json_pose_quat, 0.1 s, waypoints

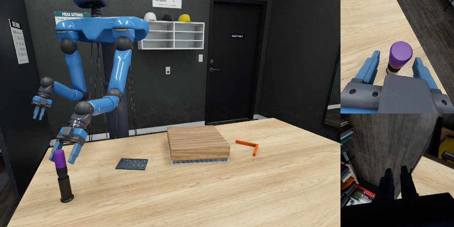R 427 -216 937, 52 0 -86, -74 50 -45, 18. L 784 297 931, 76 5 -64, 7 -100 0, 70. Base. Camera 1320 871 1317, -92 -26 -30, -27 96 -1
{"right": {"position": [0.427, -0.216, 0.937], "rotation": [0.231, -0.482, 0.834, -0.135], "gripper": 0.018}, "left": {"position": [0.784, 0.297, 0.931], "rotation": [0.015, -0.906, -0.031, -0.422], "gripper": 0.070}, "base": [0.000, 0.000, 0.000]}

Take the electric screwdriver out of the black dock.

{"right": {"position": [0.427, -0.215, 0.937], "rotation": [0.229, -0.481, 0.836, -0.135]}, "left": {"position": [0.796, 0.296, 0.920], "rotation": [0.013, -0.906, -0.032, -0.423]}}
